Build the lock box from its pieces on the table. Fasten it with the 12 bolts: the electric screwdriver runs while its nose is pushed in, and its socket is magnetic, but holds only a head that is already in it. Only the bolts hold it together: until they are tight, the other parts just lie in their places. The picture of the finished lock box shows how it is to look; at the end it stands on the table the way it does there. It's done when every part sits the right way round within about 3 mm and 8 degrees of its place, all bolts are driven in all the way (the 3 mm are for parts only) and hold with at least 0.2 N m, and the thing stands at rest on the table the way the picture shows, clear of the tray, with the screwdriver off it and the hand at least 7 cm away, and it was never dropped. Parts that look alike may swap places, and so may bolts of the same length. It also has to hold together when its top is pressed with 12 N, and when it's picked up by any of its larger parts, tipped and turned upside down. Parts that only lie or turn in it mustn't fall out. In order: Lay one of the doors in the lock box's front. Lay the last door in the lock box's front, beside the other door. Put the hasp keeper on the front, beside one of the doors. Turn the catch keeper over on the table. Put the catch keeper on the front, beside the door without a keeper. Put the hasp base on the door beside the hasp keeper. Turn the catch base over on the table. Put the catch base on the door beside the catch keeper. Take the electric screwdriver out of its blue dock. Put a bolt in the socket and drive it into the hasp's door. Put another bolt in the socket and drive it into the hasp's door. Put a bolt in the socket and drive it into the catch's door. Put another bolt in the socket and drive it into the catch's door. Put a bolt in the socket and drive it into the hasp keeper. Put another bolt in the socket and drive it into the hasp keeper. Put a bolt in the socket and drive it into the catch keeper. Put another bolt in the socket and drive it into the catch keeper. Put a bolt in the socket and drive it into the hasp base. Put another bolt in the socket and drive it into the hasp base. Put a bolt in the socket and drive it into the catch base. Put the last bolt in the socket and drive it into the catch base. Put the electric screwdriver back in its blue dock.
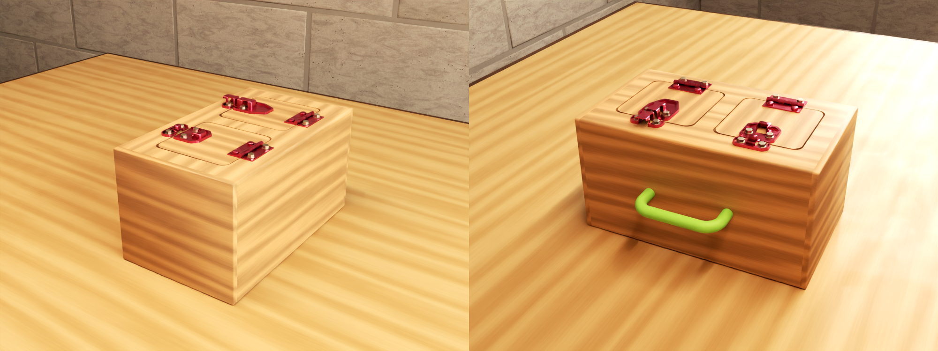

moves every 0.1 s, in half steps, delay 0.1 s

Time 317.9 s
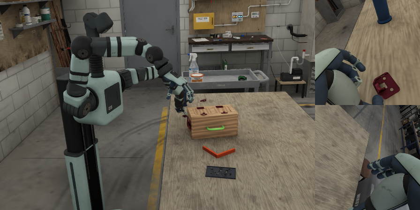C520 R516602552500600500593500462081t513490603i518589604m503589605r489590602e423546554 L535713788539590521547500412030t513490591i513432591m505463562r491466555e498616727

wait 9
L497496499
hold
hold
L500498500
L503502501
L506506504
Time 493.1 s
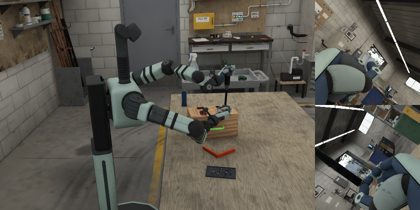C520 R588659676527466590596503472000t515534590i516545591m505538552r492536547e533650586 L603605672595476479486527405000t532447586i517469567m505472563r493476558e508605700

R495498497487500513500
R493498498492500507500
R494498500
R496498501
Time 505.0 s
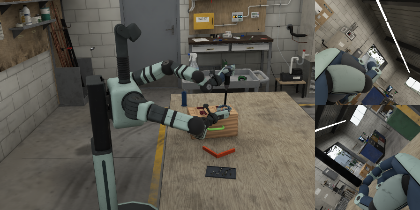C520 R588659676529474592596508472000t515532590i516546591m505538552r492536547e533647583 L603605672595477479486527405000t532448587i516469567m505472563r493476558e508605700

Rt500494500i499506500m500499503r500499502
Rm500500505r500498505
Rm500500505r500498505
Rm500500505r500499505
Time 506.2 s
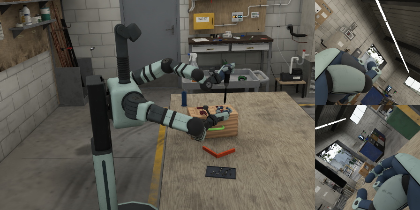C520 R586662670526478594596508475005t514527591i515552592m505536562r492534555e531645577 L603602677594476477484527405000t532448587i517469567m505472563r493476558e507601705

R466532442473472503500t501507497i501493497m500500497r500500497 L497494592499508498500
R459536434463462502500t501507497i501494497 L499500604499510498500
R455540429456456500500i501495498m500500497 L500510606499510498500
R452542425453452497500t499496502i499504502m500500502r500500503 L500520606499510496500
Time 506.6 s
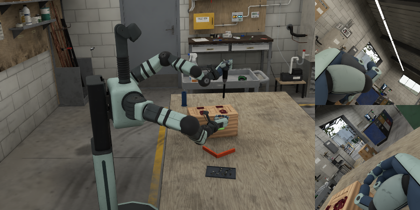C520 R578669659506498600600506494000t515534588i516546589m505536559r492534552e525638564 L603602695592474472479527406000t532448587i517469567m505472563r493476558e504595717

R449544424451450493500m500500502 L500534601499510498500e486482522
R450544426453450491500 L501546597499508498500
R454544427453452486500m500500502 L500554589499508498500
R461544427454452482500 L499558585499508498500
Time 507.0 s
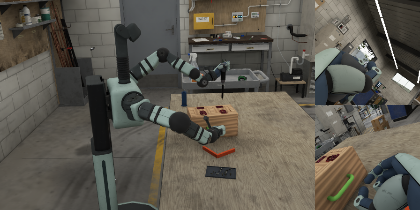C520 R567680643473532591596505527002t514529590i515550591m505536561r492534556e515628551 L604610715590471466474527407000t532448587i517469567m504473563r493476558e501591723

R471544425456450477500 L498552570499508498500
R482544422459450472500 L498544556
R494546420460452469500 L496530533500502500500
R502546417461452467500e523474524 L497518516
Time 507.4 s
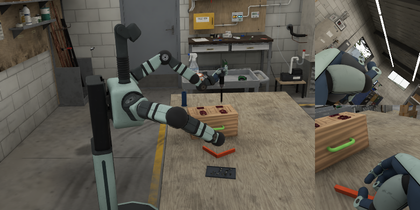C520 R561691626454563563582502557002t514529590i515551591m505536562r492534556e512622550 L605621729588470462470527409000t532448587i517469567m504473563r493476558e503595724

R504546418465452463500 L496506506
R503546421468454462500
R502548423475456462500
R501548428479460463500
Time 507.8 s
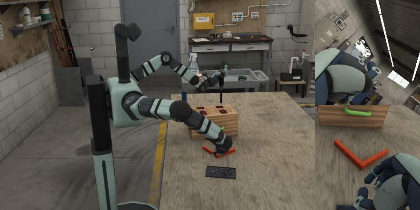C520 R562704605460588526556500583002t514529590i515551591m505536562r492534556e516616555 L604623730587470462469527409000t532448587i517469567m504473563r493476558e504596724

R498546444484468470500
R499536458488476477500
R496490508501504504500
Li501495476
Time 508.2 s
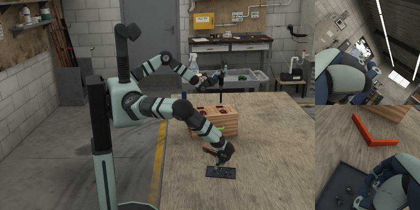C520 R563711596471595513541500591002t514529590i515551591m505536562r492534556e518616557 L604623730588470462469527409000t532448587i517469567m504473563r493476558e504596724

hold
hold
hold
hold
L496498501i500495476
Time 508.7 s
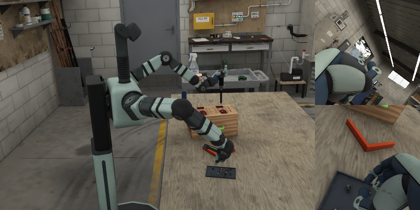C520 R562708599467593517547500588002t514529590i515551591m505536562r492534556e517615556 L604623730587470462469527409000t532448587i517469567m504473563r493476558e504596724

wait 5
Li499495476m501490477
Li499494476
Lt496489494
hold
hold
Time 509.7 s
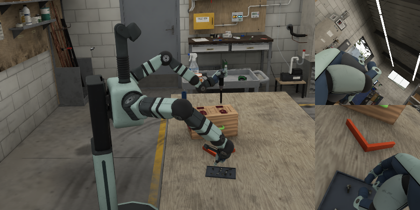C520 R562708599467593517547500588002t514529590i515551591m505536562r492534556e517615556 L604623730587470462469527409000t532448587i517469567m505473563r493476558e504596724

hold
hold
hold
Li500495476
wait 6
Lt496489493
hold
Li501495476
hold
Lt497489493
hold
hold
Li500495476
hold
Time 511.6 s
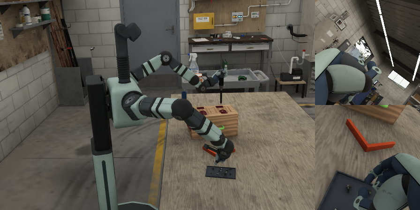C520 R562708599467593517547500588002t514529590i515551591m505536562r492534556e517615556 L604623730587470462469527409000t532447586i517469567m505473563r493476558e504596724

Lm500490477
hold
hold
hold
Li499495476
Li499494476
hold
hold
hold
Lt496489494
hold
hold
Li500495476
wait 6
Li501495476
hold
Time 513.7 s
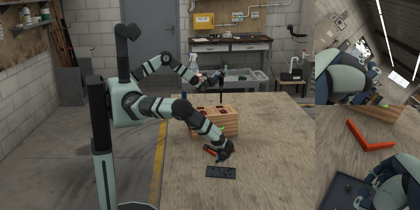C520 R562708599467593517547500588002t514529590i515551591m505536562r492534556e517615556 L604623730587470462469527409000t532448587i517469567m505473563r493476558e504596724

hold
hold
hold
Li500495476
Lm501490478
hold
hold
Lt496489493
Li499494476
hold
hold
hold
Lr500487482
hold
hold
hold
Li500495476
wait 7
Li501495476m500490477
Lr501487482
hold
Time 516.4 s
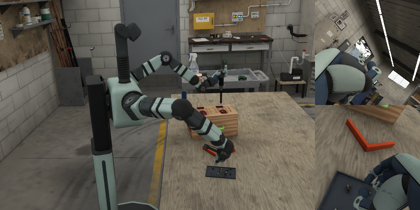C520 R562708599467593517547500588002t514529590i515551591m505536562r492534556e517615556 L604623730587470462469527409000t532447587i517469567m504473563r493476558e504596724

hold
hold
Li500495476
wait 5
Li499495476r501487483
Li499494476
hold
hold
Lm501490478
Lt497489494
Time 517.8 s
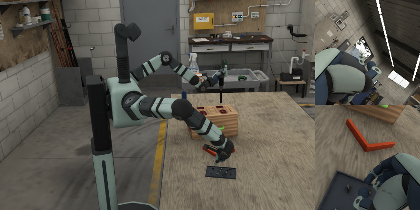C520 R562708599467593517547500588002t514529590i515551591m505536562r492534556e517615556 L604623730587470462469527409000t532448587i516469567m505473563r493476558e504596724

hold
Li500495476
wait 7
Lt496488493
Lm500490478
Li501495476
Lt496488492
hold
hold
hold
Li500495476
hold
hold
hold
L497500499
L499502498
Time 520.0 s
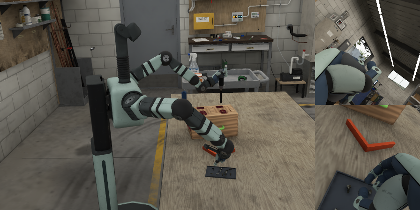C520 R562708599467593517547500588002t514529590i515551591m505536562r492534556e517615556 L604623730587470462469527409000t532447587i517469567m504473563r493476558e504596724

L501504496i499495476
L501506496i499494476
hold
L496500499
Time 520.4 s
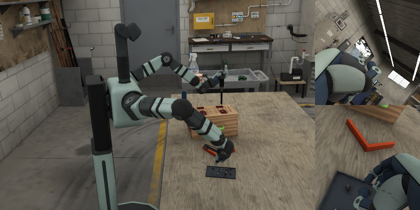C520 R562708599467593517547500588002t514529590i515551591m505536562r492534556e517615556 L605625729587470462469527409000t532447587i516469567m504473563r493476558e505597724

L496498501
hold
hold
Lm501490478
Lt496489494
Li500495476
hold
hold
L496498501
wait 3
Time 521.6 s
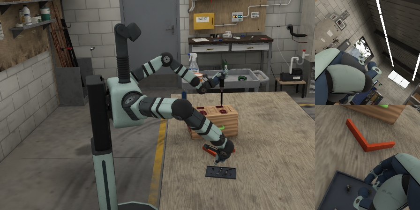C520 R562708599467593517547500588002t514529590i515551591m505536562r492534556e517615556 L605625729587470462469527409000t532448587i517469567m505473563r493476558e505598724

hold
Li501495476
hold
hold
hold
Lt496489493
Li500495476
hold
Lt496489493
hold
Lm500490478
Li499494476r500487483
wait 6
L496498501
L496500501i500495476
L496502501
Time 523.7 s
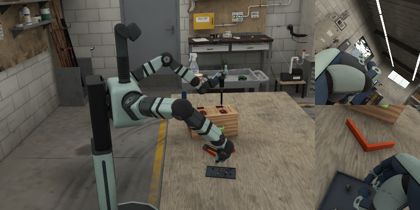C520 R562708599467593517547500588002t514529590i515551591m505536562r492534556e517615556 L605625729587470462469527409000t532447586i516469567m504473563r492476558e505598724

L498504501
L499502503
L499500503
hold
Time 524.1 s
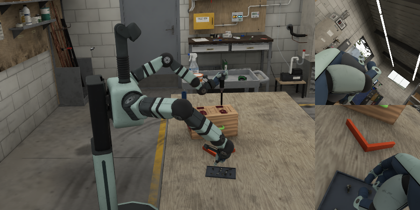C520 R562708599467593517547500588002t514529590i515551591m505536562r492534556e517615556 L605626729587470462469527409000t532447586i517469567m504473563r492476558e505599724

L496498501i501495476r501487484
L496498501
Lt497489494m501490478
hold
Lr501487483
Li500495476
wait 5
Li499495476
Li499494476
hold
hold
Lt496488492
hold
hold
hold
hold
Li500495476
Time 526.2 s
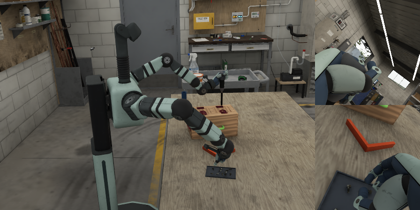C520 R562708599467593517547500588002t514529590i515551591m505536562r492534556e517615556 L605627729588470462469527409000t532447586i517469567m504473563r493476558e505599724

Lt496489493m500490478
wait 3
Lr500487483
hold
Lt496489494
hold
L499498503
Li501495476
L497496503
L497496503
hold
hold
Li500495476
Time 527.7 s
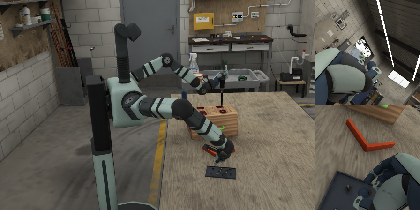C520 R562708599467593517547500588002t514529590i515551591m505536562r492534556e517615556 L606627729588470462469526409000t532447587i517469567m505473563r493476558e505599724

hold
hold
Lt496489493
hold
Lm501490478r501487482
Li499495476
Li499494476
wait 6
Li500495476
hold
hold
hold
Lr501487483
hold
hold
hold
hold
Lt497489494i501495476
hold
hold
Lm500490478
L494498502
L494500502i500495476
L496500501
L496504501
